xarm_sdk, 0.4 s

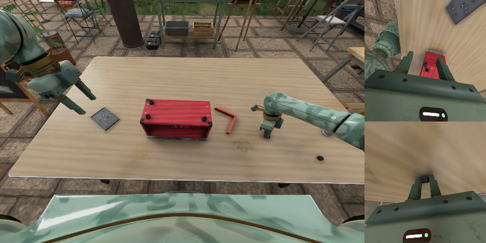R 431 -446 17, -26 -29 -92, 73 -68 1, 21. L 417 328 273, -9 -22 -97, 100 -6 -8, 60. Base. Head 0 57. Camera 141 0 587, 54 0 -84, 0 -100 0
right.set_servo_cartesian([431.1, -445.7, 17.3, 179.1, 23.0, 46.4])
right.set_gripper_position(160)
left.set_servo_cartesian([416.6, 327.7, 273.1, -175.2, 12.8, 87.8])
left.set_gripper_position(460)
base.move(0.0, 0.0, 0.0)
head.move(0.0, 57.1)

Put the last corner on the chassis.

right.set_servo_cartesian([433.3, -440.2, 38.4, 179.9, 22.2, 47.5])
right.set_gripper_position(152)
left.set_servo_cartesian([416.6, 327.6, 273.1, -175.2, 12.8, 87.8])
base.move(0.2, -0.2, 0.0)
